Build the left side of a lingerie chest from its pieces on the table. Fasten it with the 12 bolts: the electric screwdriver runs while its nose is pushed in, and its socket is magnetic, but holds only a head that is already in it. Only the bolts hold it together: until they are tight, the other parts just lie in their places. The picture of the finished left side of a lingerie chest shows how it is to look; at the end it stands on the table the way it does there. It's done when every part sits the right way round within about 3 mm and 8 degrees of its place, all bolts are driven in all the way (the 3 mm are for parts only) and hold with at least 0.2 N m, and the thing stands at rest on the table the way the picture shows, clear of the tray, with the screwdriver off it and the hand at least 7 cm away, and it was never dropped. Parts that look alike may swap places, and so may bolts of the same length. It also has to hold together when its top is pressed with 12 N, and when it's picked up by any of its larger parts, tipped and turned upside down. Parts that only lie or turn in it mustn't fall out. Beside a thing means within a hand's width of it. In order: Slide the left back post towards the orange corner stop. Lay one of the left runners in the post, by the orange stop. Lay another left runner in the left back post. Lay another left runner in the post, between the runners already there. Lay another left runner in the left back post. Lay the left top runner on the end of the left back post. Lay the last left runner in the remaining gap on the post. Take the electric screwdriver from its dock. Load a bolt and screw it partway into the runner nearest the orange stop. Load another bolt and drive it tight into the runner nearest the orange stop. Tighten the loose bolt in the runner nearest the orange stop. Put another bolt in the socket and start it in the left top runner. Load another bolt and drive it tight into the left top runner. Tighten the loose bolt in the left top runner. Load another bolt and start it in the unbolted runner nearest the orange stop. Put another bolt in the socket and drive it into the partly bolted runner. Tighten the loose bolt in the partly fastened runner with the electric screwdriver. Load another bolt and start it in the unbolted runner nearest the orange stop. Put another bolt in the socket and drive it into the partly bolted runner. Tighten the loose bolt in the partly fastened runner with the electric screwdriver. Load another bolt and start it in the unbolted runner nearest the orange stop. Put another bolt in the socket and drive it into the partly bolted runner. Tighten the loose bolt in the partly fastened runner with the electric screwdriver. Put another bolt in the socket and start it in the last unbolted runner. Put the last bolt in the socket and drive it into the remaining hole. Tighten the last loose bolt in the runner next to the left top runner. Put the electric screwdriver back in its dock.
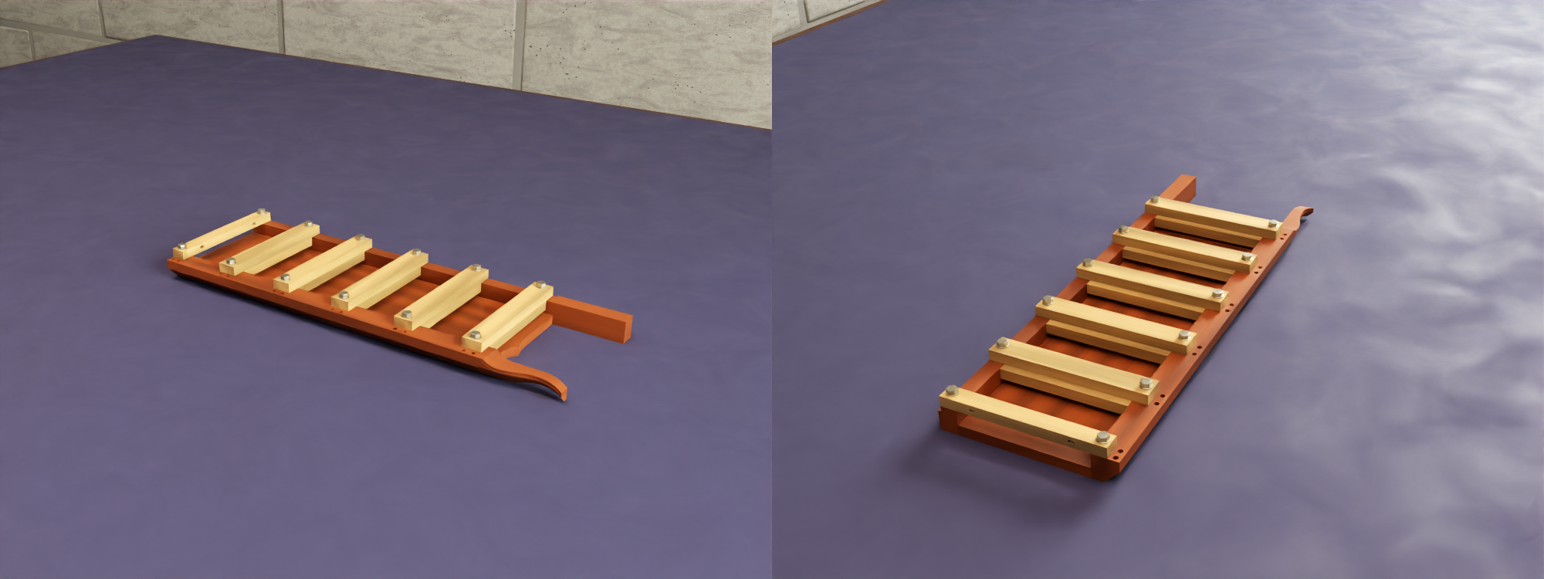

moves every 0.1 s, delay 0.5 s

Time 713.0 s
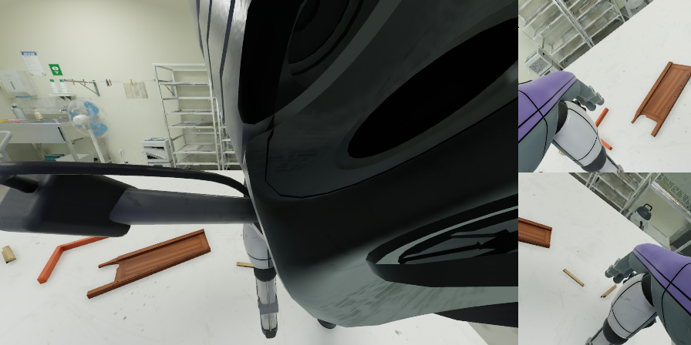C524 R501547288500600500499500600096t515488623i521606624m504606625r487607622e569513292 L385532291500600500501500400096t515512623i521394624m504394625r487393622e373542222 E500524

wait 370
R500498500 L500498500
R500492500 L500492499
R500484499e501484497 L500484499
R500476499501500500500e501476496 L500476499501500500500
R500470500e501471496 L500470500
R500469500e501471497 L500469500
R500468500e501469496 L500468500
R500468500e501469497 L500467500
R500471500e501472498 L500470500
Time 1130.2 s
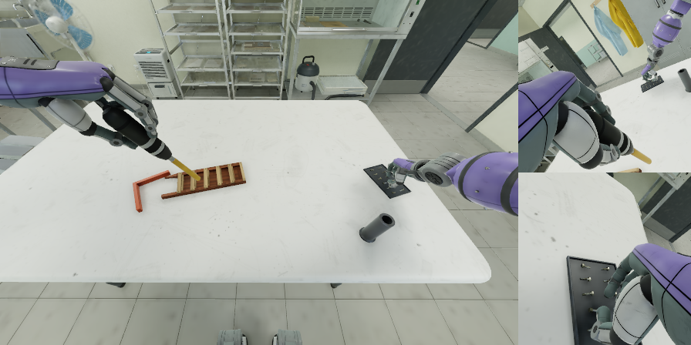C550 R623632351501600504528496596006t518532606i518562608m506543574r490540566e616542264 L452545308532593518419537455022t515475624i524438625m506439626r490457556e374527232 E500550

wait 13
Li497511496
hold
hold
Lt502478494
hold
hold
hold
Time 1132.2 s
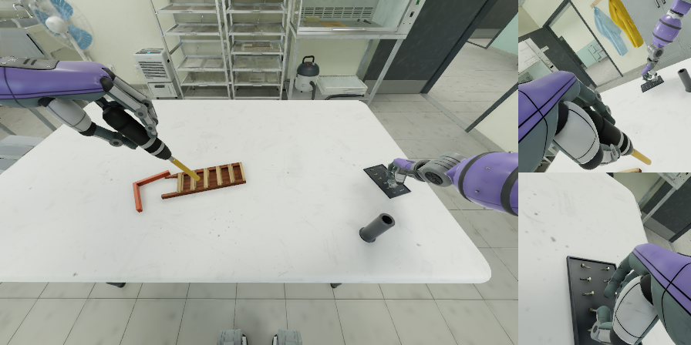C550 R623632351501600504528496596006t518532606i518562608m506543574r490540566e616542264 L452545308532593518419537455022t515475624i524438625m505439626r490457556e374527232 E500550

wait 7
Lt501477494
hold
hold
Li499510497
hold
hold
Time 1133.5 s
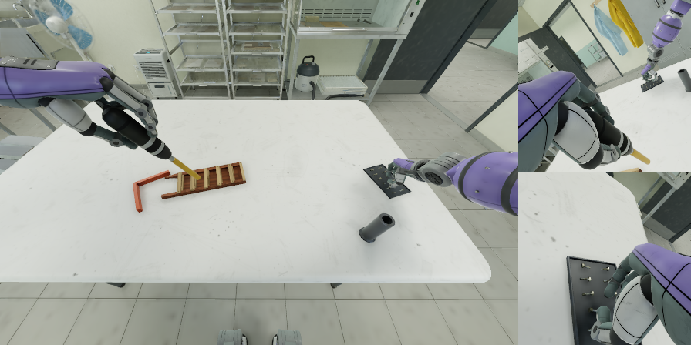C550 R623632351501600504528496596006t518532606i518562608m506543574r490540566e616542264 L452545308532593518419537455022t515476624i523438625m505439625r490457556e374527232 E500550

hold
hold
hold
hold
hold
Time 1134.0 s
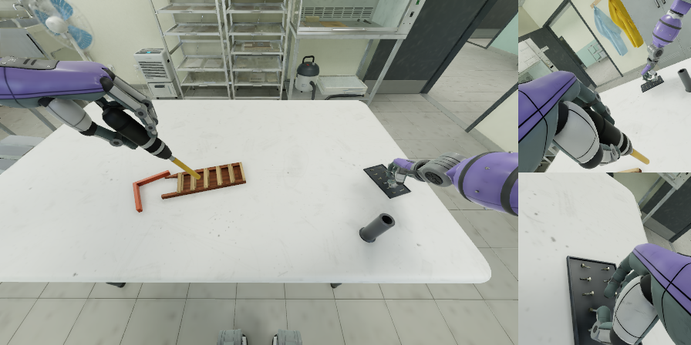C550 R623632351501600504528496596006t518532606i518562608m506543574r490540566e616542264 L452545308532593518419537455022t515475625i523438625m505439626r490457556e374527232 E500550

hold
Li498511496
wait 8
Li499510497
hold
hold
hold
hold
hold
hold
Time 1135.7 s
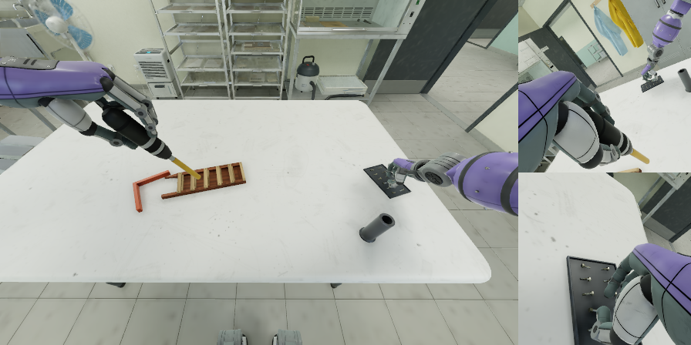C550 R623632351501600504528496596006t518532606i518562608m506543574r490540566e616542264 L452545308532593518419537455022t515475625i523438625m505439626r490457556e374527232 E500550

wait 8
R500502500
R500505500500501500500
R500508501
R500509502500502500500
R500508502
R500508500
R501507499 Li498511496
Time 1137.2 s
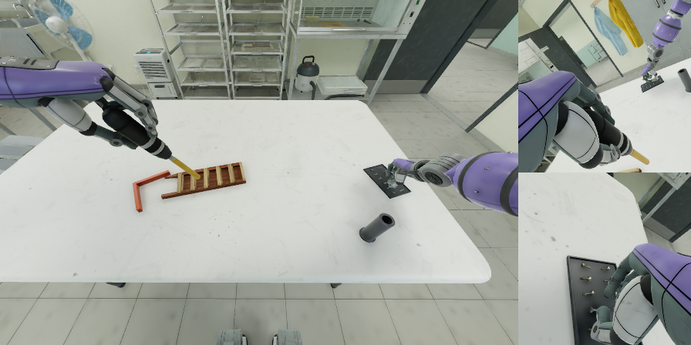C550 R623633351501600504528496596006t518532606i518562608m506543574r490540566e615543265 L452545308532593518419537455022t515475625i524438625m505439626r490457556e374527232 E500550

R500505499
R499504500
R499504501
Lt502477493
R500503500
